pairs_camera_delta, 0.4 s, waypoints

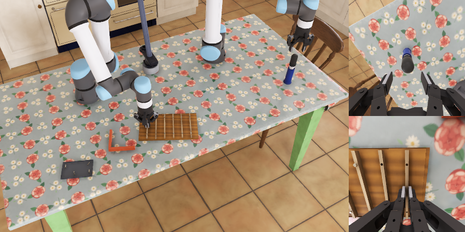R -144 39 1812, 2 68 73, -100 2 0, 5. L 675 -372 1894, 2 68 73, -100 3 0, 61. Camera 2151, -1 -68 -73

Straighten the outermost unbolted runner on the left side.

R: position x=+0 y=+1 z=+1 rotation rx=-0.2 ry=-0.3 rz=-0.2 grip=-5 | L: position x=+0 y=+0 z=+0
